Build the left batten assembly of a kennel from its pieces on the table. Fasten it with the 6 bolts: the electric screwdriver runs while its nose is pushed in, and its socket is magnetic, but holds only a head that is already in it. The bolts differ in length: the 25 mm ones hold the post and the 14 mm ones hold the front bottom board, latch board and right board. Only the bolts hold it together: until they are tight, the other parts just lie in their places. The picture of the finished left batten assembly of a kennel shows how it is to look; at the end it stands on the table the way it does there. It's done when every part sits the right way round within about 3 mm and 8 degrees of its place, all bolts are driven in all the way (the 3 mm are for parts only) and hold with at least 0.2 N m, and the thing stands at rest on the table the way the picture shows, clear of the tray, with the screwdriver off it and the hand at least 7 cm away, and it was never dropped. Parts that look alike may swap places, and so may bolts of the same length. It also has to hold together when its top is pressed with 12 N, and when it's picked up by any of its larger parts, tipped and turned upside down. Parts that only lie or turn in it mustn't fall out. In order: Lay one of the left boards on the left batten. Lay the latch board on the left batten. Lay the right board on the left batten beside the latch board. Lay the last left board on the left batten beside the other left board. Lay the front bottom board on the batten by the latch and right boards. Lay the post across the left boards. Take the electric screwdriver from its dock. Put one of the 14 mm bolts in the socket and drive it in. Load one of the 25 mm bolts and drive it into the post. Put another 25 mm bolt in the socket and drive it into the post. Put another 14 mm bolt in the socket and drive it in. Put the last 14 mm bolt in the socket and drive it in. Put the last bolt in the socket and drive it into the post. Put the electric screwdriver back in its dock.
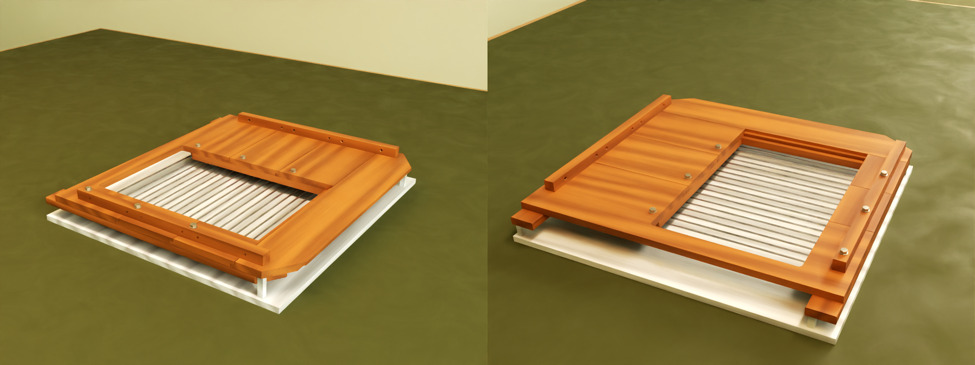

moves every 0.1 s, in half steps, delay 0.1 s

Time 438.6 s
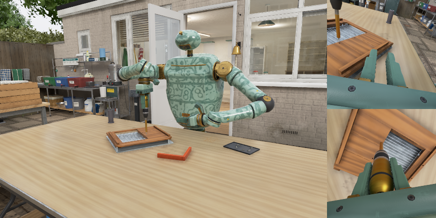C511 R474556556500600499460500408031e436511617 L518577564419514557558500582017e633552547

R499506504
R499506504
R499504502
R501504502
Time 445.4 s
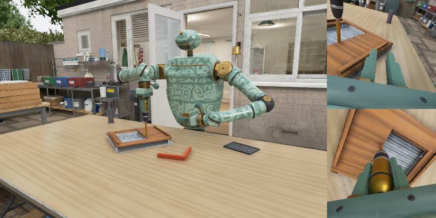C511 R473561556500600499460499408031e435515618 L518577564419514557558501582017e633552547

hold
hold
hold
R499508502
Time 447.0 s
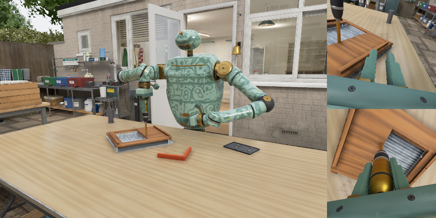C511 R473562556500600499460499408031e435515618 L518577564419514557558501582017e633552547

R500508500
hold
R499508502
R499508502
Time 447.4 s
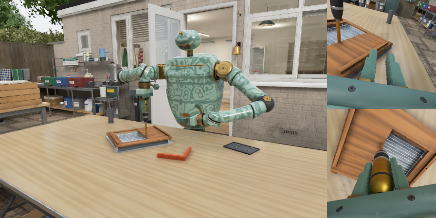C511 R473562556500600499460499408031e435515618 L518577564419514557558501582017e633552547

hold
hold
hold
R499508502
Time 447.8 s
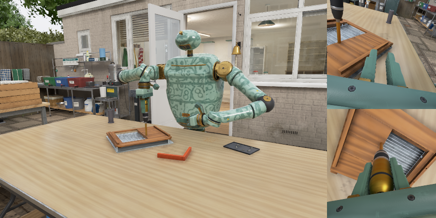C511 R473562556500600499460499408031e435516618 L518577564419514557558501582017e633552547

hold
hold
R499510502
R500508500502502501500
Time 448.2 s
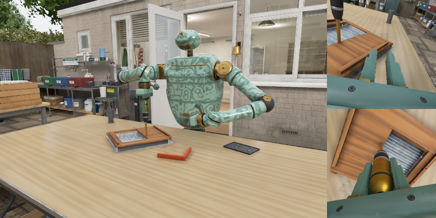C511 R474562556500600499461499408031e435516618 L518577564419514557558501582017e633552547

hold
R499508502
hold
hold
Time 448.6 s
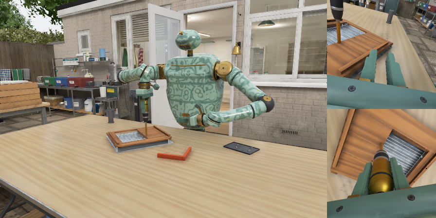C511 R474562556500600499460499408031e435516618 L518577564419514557558501582017e633552547

hold
R499510502
hold
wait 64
L505500497496500499500
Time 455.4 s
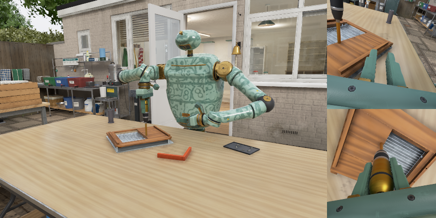C511 R474562556500600499460499408031e435516618 L518577564419514557558501582017e633552547

L512502493490502497500
L525506484481504493500
L541510474470506489500
L558512465458508486503
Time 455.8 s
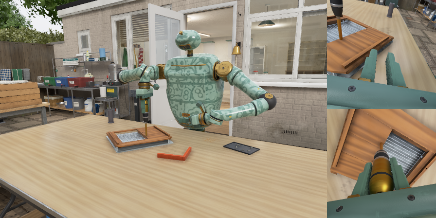C511 R474562556500600499460499408031e435516618 L523578561421525556560509580017e636546545

L575516457449512481500
L584516453443516480495
L587516452444520478500
L587516452446524476500
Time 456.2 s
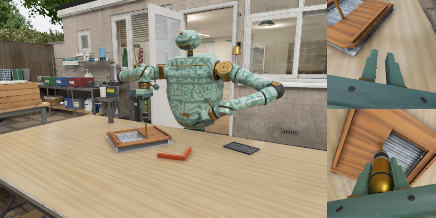C511 R474562556500600499460499408031e435516618 L540581551433556548570528566015e645530545

L587516450447526474500
L587514450449528473500
L590512449452530472500
L590510449454532470503
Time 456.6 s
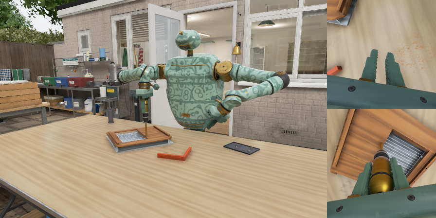C511 R474562556500600499460499408031e435516618 L559583541454582533586533539015e651520547

L590510449455534468500
L588510446458536465497
L586510446462538464500
L581514450466536465500
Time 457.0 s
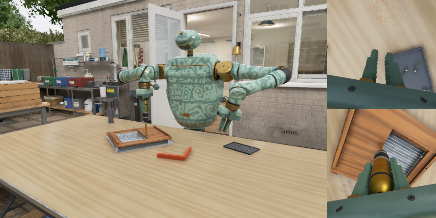C511 R474562556500600499460499408031e435516618 L577585530481597514598518507012e654514550

L570522460473530471500
L552532471479522477500
L532538482488514484500
L515536492495508490500
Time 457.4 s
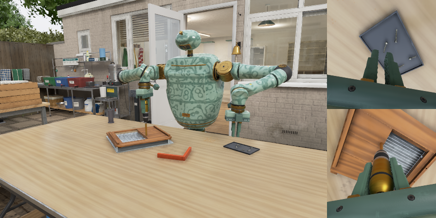C511 R474562556500600499460499408031e435516618 L589592524499600501599501489012e654514550

L507530498
L502520501
L500508500
hold
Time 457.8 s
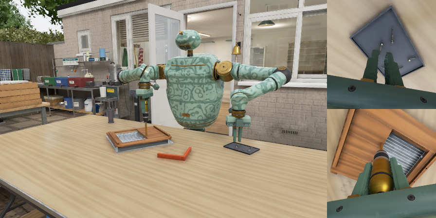C511 R474562556500600499460499408031e435516618 L590596524501600500599499487012e653516549

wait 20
L498508499
L498520499500498500500
L498530499
L499534498500498500500
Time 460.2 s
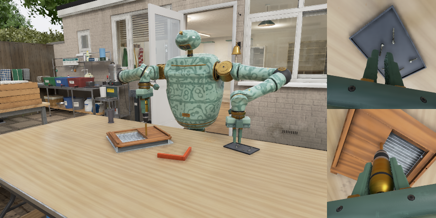C511 R474562556500600499460499408031e435516618 L590599524501600500599499488012e653518549

L499530498498498499500
L499518498
L498508499
hold
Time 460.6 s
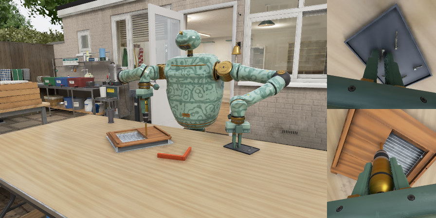C511 R474562556500600499460499408031e435516618 L589604523501600500599499489012e652520548

hold
L500504500500500500487
hold
hold
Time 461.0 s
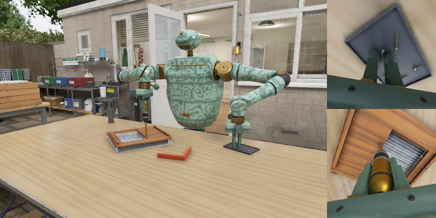C511 R474562556500600499460499408031e435516618 L589604523501600500599499489002e652520548

hold
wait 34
R499506502 L500500500
R499502502 L500490500
R499494502 L498474499
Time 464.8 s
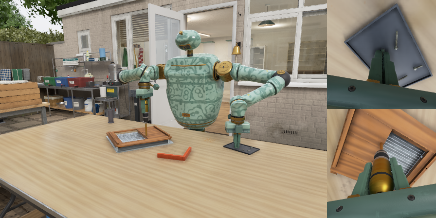C511 R474562556500600499460499408031e435515618 L589604523501600500599499489001e652520548

R499482502 L498458501502498501500
R507468504 L490450507507496504500
R519452505 L479448517514494508500
R535450508 L460454530524490511500
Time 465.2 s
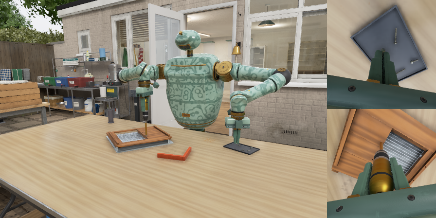C511 R474558557500600500460500409031e436512617 L588595524499600503600501491001e653516549

R548454507 L438468541533484516500
R558458508 L420478548543482518500
R568460509 L410484553548480520500
R572460510 L406484559552478521500
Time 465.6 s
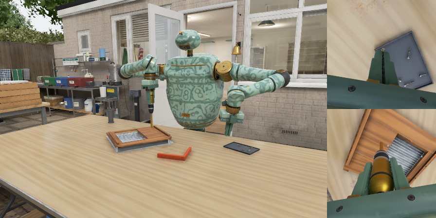C511 R485548559500600500460499409031e440507613 L574588532486595527599513504001e648524545

R572464510 L406482560555478520500e457544475
R570466510500500500500 L406482560555480518500
R570464510 L405482556556482516500
R570462510 L407482555556482514500
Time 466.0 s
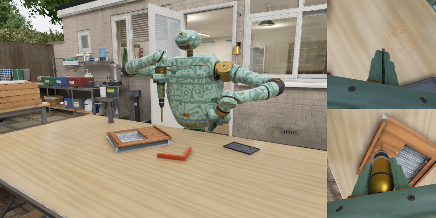C511 R500541561499600500460499408031e448502606 L554585544468575558595520526001e638534540

R570462510500500500500 L410482553557484512500
R568468509 L408480553557486510500
R560478507 L410480553557488510500
R550488506 L415480551555490510500
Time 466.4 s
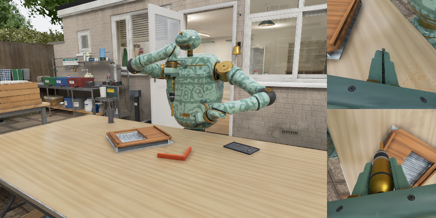C511 R514534562499600500460499409031e457498601 L535581555456543579590513543001e625546538

R538496507 L423480544550492508500
R524504505 L440484535540494505500e451554519
R511512505 L459490526528496504500e464550525
R503512503 L477494516518498503500
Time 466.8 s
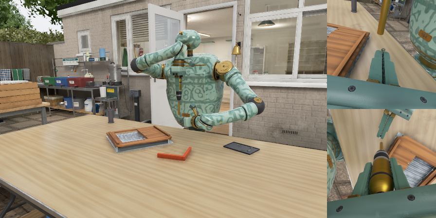C511 R521534563499600500460499409031e461499599 L520577563451513586587502549001e615557541

L490498507e490520512
hold
hold
hold
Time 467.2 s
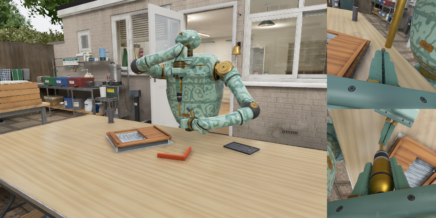C511 R521536563499600500460500409031e461500599 L518577564450508586587500550001e613560543

hold
hold
hold
hold
hold
hold
hold
L499498502
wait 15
R496500505
R489502509
R489504509
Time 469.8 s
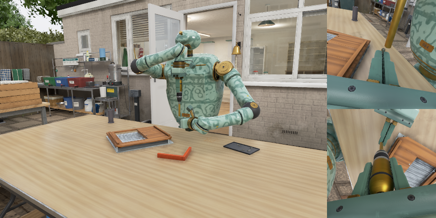C511 R521536564499600500460499409031e460500599 L518577564450508586587500550001e613560543

R495504505
R499506502
R502506501
R502508501
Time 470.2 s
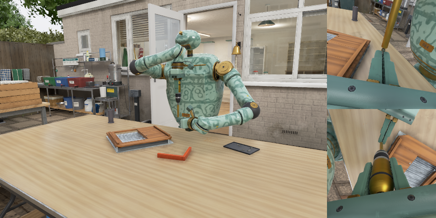C511 R519538565499600500460500409031e459501600 L518577564450508586587500550001e613560543

R502510501
R502512501
R502514499
R500510500
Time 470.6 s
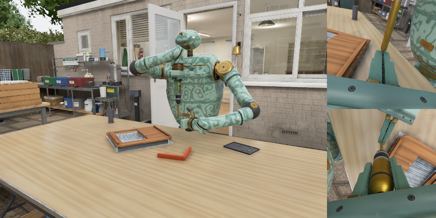C511 R520539564499600500460500409031e459502599 L518577564450509586587500550001e613560543

R499502502
R499496502
R499494504
R499494502
